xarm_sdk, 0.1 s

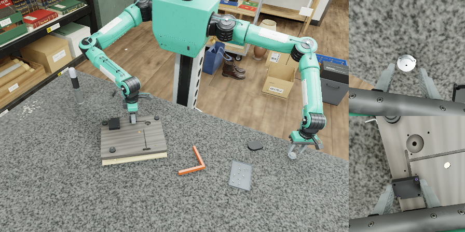R 586 -39 844, 0 0 -100, 82 57 0, 49. L 393 777 812, 0 0 -100, 42 -91 0, 47. Base. Camera 1358 484 1751, -67 -26 -69, -41 91 6
right.set_servo_cartesian([586.0, -38.6, 843.8, -179.8, 0.1, 125.0])
right.set_gripper_position(382)
left.set_servo_cartesian([393.0, 777.4, 812.0, 179.9, 0.1, 25.0])
left.set_gripper_position(362)
base.move(0.0, 0.0, 0.0)

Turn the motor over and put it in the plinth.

right.set_servo_cartesian([585.9, -36.7, 840.2, -179.2, -0.2, 125.5])
right.set_gripper_position(344)
base.move(0.0, -0.2, 0.0)
